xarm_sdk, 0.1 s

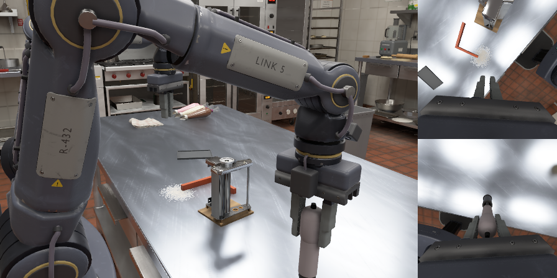R 429 -324 227, 0 0 -100, 34 -94 0, 35. L 434 328 276, 0 0 -100, -87 -50 0, 10. Base. Camera 75 -698 529, 42 86 -30, 90 -44 0
right.set_servo_cartesian([428.9, -324.3, 227.3, -179.8, -0.2, 19.8])
right.set_gripper_position(269)
left.set_servo_cartesian([434.0, 328.4, 276.3, -179.7, 0.0, -59.9])
left.set_gripper_position(79)
base.move(0.0, 0.0, 0.0)

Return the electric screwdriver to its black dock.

right.set_servo_cartesian([428.6, -324.5, 208.6, -179.9, -0.2, 19.6])
right.set_gripper_position(192)
left.set_servo_cartesian([433.8, 328.5, 276.3, -179.7, 0.0, -59.9])
